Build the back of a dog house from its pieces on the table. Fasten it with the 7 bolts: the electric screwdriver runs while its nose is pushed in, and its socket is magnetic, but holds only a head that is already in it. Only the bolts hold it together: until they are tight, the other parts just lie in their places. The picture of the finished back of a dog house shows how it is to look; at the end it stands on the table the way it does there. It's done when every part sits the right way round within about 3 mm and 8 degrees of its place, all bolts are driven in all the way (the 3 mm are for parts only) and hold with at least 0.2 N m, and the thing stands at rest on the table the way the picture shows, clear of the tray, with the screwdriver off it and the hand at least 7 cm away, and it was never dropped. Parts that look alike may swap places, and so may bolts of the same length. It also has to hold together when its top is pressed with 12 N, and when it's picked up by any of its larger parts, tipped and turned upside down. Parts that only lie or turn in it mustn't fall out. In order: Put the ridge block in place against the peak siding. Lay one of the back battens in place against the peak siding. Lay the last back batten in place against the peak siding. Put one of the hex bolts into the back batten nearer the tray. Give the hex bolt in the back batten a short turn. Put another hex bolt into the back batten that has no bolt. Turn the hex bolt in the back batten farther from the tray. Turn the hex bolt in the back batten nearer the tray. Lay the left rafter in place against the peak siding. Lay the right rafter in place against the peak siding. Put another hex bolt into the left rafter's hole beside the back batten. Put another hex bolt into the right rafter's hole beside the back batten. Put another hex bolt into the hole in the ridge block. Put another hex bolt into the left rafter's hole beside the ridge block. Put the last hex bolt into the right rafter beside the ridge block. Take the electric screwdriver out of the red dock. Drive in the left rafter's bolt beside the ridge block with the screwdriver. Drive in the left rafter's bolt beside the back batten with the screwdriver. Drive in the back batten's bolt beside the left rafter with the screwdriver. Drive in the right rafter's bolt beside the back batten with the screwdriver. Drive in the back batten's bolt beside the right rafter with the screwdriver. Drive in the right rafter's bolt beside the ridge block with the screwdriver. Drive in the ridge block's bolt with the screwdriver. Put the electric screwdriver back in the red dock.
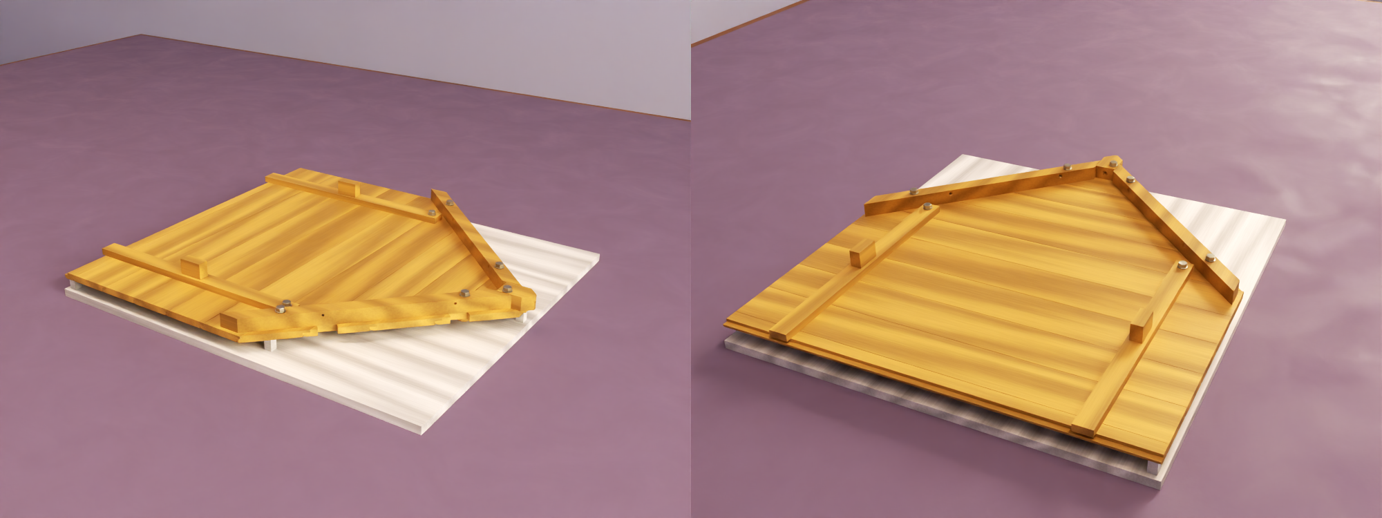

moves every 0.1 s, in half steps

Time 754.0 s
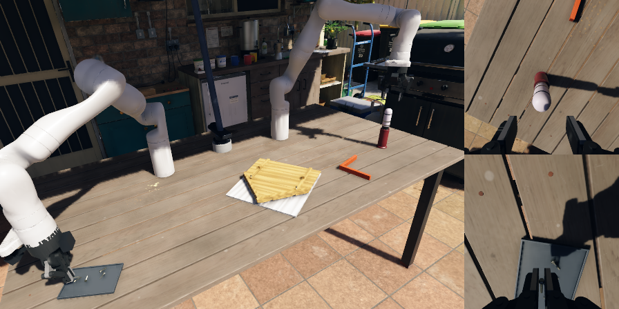C528 R381652377508600504480498598006e412537434 L675602554500600501415499553056e599504561

R546500543509528489500
R547498547513534487500
R551496548513534487500
R553496550515532490500
R551496550515532490500
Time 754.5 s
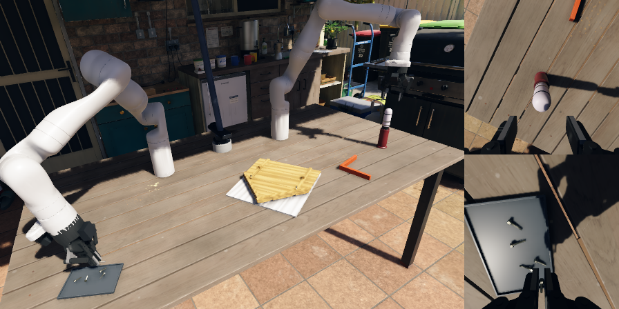C528 R395652390521597510509488599006e417532437 L675602554500600501415499553056e599504561

R551494548515534490500
R551498550517534490500
R553496550519532490500
R549496549519532490500e519494506
R553496548519530490500
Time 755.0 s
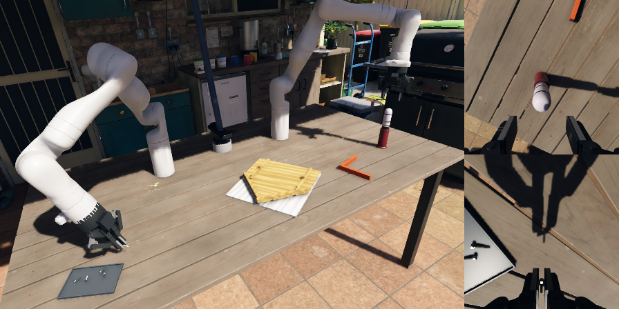C528 R409650404533593516537471588006e421529440 L675602554500600501415499553056e599504561

R553496548521530492500
R551496550521530492500
R553496548521530492500
R549496547523530494500
R551496550525530495500
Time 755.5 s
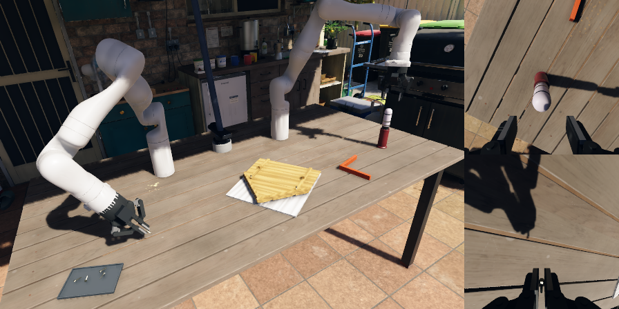C528 R423649416544587522556455570006e426527442 L675602554500600501415499553056e599504561

R551496550525528493500
R551496548525528493500
R551496550525528495500
R551496550527526495500
R549496547527526495500
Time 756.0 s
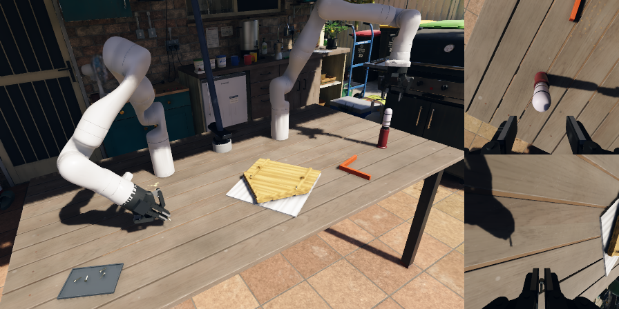C528 R439647430556578529569437537006e430526443 L675602554500600501415499553056e599504561

R551498548528526497500
R551496550528524497500
R551496550528524497500
R549496549530524497500
R551496548530522497500
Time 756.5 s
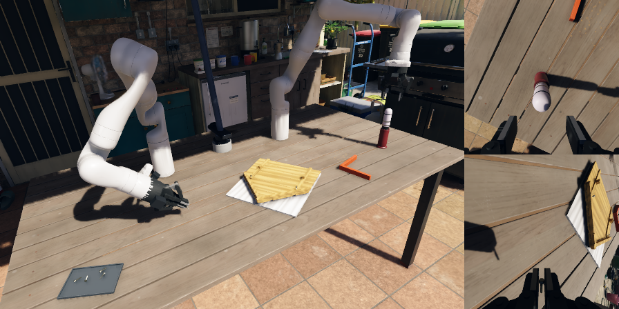C528 R453646443565568534572431502006e435528443 L675602554500600501415499553056e599504561

R549496547530522497500
R551498550530522497500
R551498550532520497500
R551496550532518497500e527520493
R549494547532520499500
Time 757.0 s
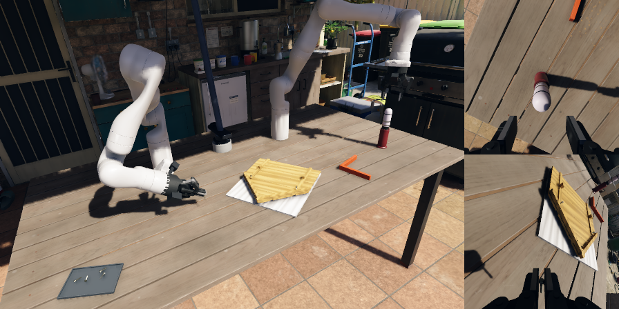C528 R467644456573556539568434468006e440532442 L675602554500600501415499553056e599504561

R549494547532520499500
R551494550534516500500
R549496549534516500500
R549498547534516500500
R551496550534514500500
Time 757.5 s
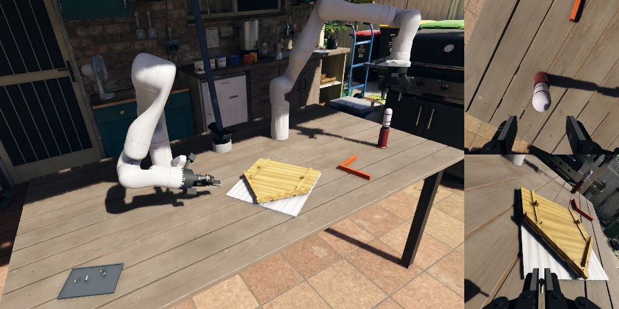C528 R481643468579544542561450439006e447538440 L675602554500600501415499553056e599504561

R551494550536514500500
R549496549536514500500
R547496547536512502500
R549494547536510502500
R549494549536510502500
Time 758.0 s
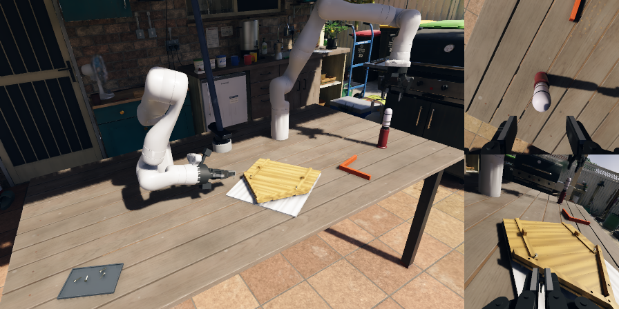C528 R495641481584530546553475419006e454546439 L675602554500600501415499553056e599504561

R547496547534510502500e537544496
R546496543532508499500
R537502534526506501500
R526508525520504500500
R515516514
